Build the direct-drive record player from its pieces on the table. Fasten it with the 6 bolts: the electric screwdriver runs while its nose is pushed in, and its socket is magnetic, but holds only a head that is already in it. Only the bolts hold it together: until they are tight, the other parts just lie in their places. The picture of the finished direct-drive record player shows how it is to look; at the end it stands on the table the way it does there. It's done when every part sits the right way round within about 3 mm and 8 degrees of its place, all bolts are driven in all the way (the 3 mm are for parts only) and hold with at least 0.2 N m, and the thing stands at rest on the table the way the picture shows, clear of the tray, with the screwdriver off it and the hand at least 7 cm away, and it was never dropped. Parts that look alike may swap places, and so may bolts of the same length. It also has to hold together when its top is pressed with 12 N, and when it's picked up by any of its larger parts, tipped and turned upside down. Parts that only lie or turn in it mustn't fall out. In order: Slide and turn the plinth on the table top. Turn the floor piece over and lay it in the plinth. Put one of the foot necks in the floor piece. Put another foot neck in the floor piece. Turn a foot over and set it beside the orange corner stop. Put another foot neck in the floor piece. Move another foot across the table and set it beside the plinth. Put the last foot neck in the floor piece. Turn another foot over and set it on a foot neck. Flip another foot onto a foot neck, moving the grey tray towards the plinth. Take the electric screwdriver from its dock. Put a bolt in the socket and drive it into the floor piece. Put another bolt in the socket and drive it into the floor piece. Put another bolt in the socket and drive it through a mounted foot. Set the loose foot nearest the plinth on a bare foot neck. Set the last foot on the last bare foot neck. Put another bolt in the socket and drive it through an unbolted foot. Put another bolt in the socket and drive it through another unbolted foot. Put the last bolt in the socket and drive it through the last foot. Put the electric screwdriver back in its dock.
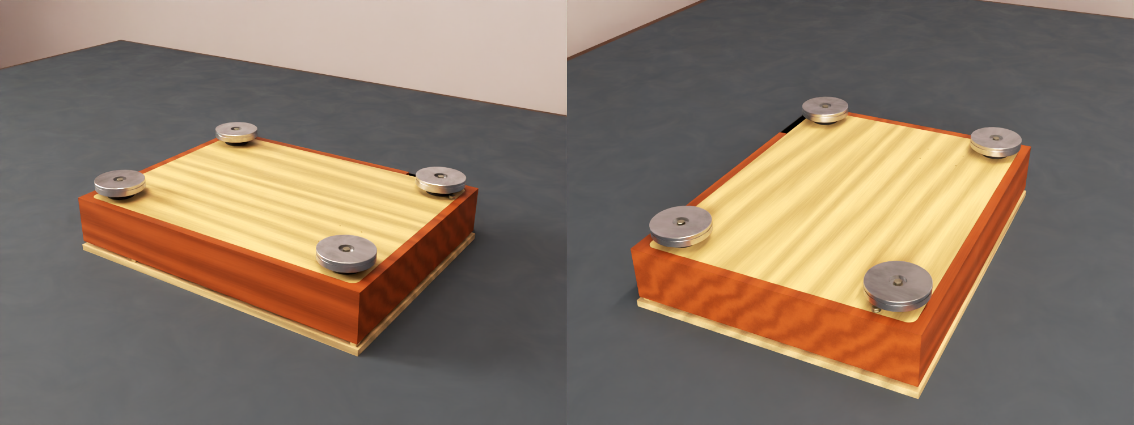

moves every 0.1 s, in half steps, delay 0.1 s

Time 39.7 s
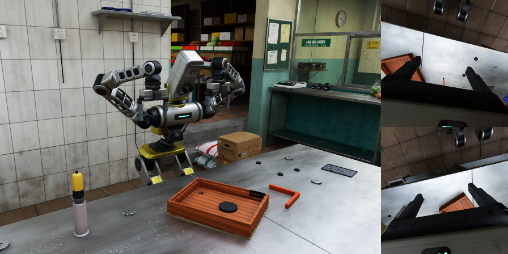C515 R463578572501600500581499559110e402545604 L536573605500600500581500559110e567551662

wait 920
R500502500 L500502500e507494500
hold
Re492488496 Le512490499
Le513486501
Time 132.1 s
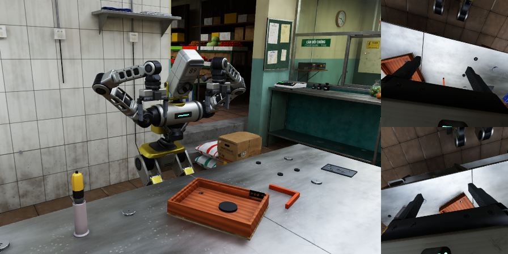C515 R463578572501600500581499559110e401543604 L537573606500600500581500559110e568550662

Re491482494 Le513482501
Re491484494 Le514486500
Re491482494 Le514484500
Re491480494 Le516480502
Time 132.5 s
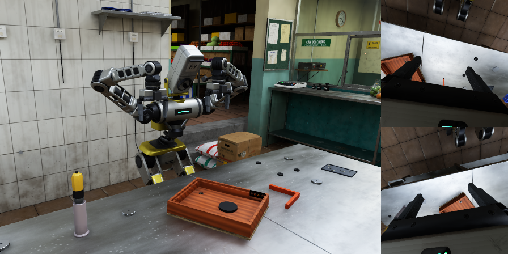C515 R463578572501600500581499559110e400539603 L536573605500600500581500559110e571546662

Re491476494 Le516478502
Re490476492 Le516478499
Re492476491 Le516478499
Re492474491 Le516476499
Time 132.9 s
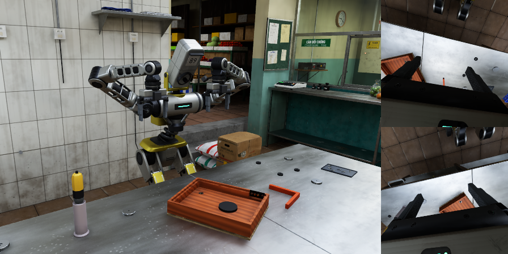C515 R463578572501600500581499559110e398534601 L537573605500600500581500559110e575541662

Re492472491 Le514476500
Re492472491 Le514476500
Re493472490 Le513476498
Re494472492 Le512476499
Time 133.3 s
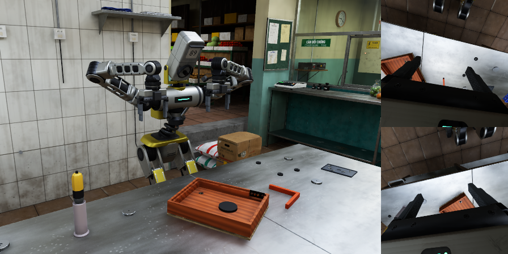C515 R463578572500600500581499559110e396528599 L537573605500600500581500559110e578536662

Re494472492 Le512476499
Re496474491 Le511476498
Re497474492 Le509476499
Re497474492 Le509478499
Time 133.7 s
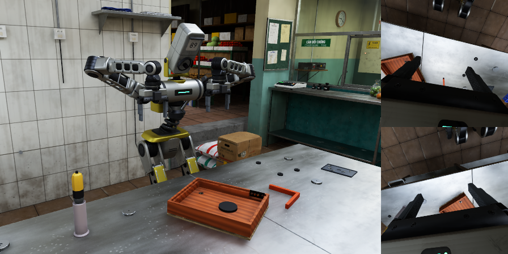C515 R463578572500600500581499559110e395522597 L536573605500600500581500559110e580530662

Re498476494
Re498478494 Le506482498
Re498480494
R500498500e499480496 L500498500
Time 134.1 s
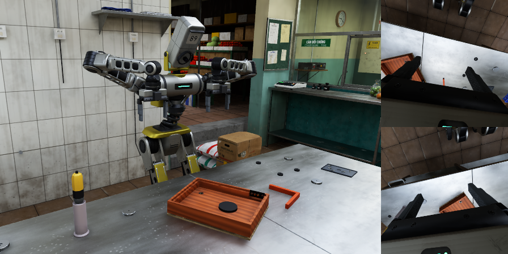C515 R463578572501600500581499559110e395517596 L537573605500600500581500559110e581526661

hold
Re499486496 Le503488498
hold
R500498500 L500498500
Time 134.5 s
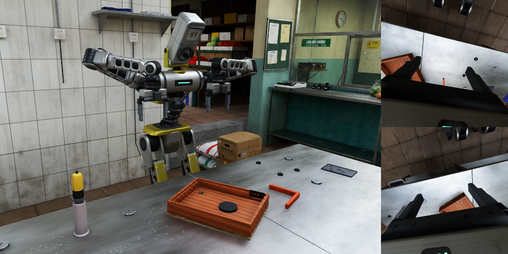C515 R463578572500600500581499559110e395514595 L537573605500600500581500559110e582524661

Re500492500
hold
hold
hold
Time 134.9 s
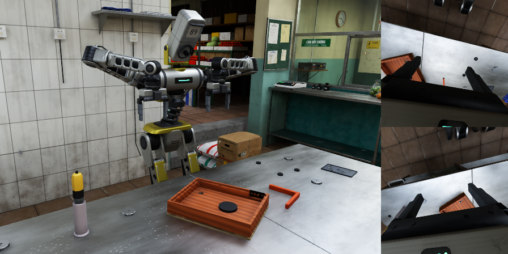C515 R463578572501600500581499559110e395513595 L537573605500600500581500559110e582523661

hold
hold
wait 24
R499500498500502500500
R498500494501506497500
